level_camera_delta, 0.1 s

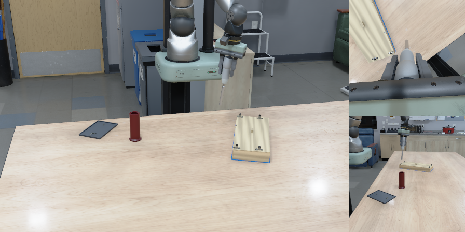R 199 525 1659, -12 99 5, -92 -13 38, 35. Base. Camera 771, 0 39 92, 100 0 0

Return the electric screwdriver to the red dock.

R453493487499512498490
